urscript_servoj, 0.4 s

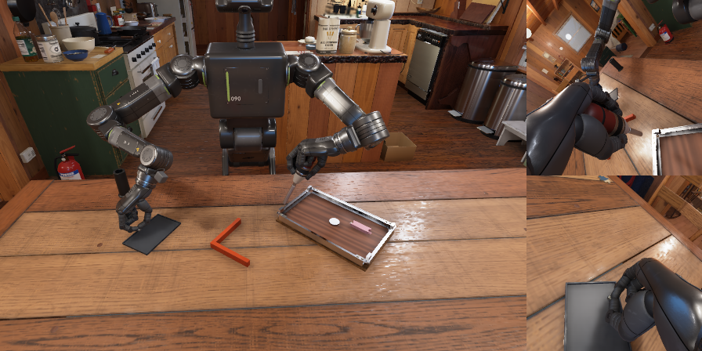R joints 51 55 -63 109 26 -90 114, 503 -330 28, 20 11 -97, 49 -87 1, 0, tips 17 39 106, 19 52 108, 6 45 62, -10 43 56, -22 42 51. L joints 59 36 -33 85 110 -98 -70, 464 149 194, -2 -33 -94, 37 88 -31, 26, tips 15 -26 124, 24 -66 125, 6 -68 125, -10 -43 56, -22 -42 51. Torso joints 250. Base. Camera 1194 1 658, -84 5 -54, 5 100 0
servoj([0.8921, 0.9649, -1.1044, 1.9056, 0.4455, -1.5674, 1.9977]) # right
rq_move(255) # right
set_thumb([0.017, 0.039, 0.106]) # right
set_index([0.019, 0.052, 0.108]) # right
set_middle([0.006, 0.045, 0.062]) # right
set_ring([-0.010, 0.043, 0.056]) # right
set_little([-0.022, 0.042, 0.051]) # right
servoj([1.0274, 0.6222, -0.5784, 1.4834, 1.9158, -1.7061, -1.2218]) # left
rq_move(185) # left
set_thumb([0.015, -0.026, 0.124]) # left
set_index([0.024, -0.066, 0.125]) # left
set_middle([0.006, -0.068, 0.125]) # left
set_ring([-0.010, -0.043, 0.056]) # left
set_little([-0.022, -0.042, 0.051]) # left
set_torso([0.250])
set_base([0.000, 0.000, 0.0000])

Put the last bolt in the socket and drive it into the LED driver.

servoj([0.8947, 0.9829, -1.0969, 1.9265, 0.4528, -1.5529, 1.9854]) # right
set_thumb([0.020, 0.055, 0.096]) # right
set_index([0.022, 0.037, 0.097]) # right
set_middle([0.006, 0.045, 0.063]) # right
set_little([-0.021, 0.041, 0.052]) # right
servoj([1.0288, 0.6227, -0.5781, 1.4842, 1.9168, -1.7067, -1.2198]) # left
rq_move(225) # left
set_thumb([0.016, -0.058, 0.112]) # left
set_index([0.022, -0.054, 0.122]) # left
set_middle([0.006, -0.057, 0.120]) # left
set_base([0.000, 0.000, 0.0001])
